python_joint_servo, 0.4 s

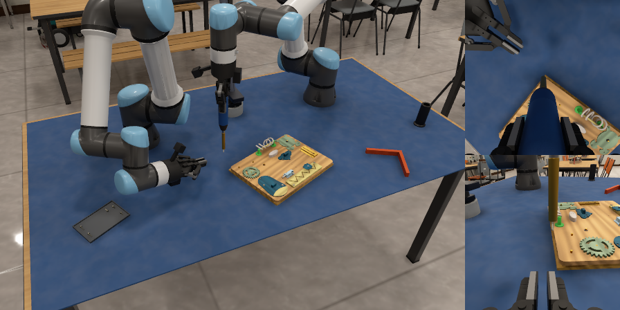R joints -31 17 129 76 51 15, 377 -282 85, -31 91 -27, 95 31 -3, 8. L joints 52 24 70 93 90 108, 363 -185 290, 0 0 -100, -83 55 0, 32. Camera 1337 -579 925, -71 31 -63, 40 92 1
right.servo_j([-0.546, 0.301, 2.253, 1.326, 0.897, 0.253])
right.gripper.move(0.008)
left.servo_j([0.906, 0.414, 1.214, 1.632, 1.567, 1.893])
left.gripper.move(0.032)

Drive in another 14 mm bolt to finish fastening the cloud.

right.servo_j([-0.660, 0.175, 2.281, 1.448, 0.957, 0.532])
right.gripper.move(0.009)
left.servo_j([0.789, 0.239, 1.466, 1.701, 1.568, 2.014])
left.gripper.move(0.000)
